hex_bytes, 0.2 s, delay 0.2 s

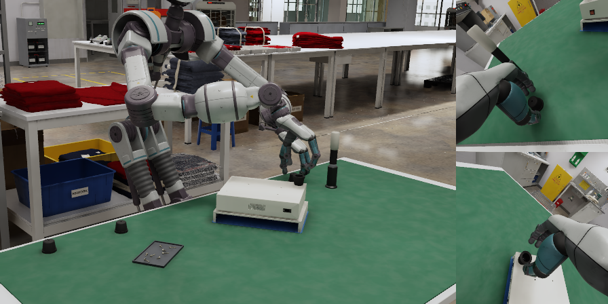R 262 534 1867, 0 100 1, 85 0 -52, 55, tips 21 20 153, 34 96 154, 9 96 155. L 288 673 2215, 0 100 0, -85 0 53, 54, tips 21 -21 153, 33 -95 154, 9 -96 154. Base. Camera 715, 1 26 97, 100 -3 0

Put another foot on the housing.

8008008008008008008878008008008008008008008008008007FC812800800800A998027D87F980082D8007FF82D800800800800
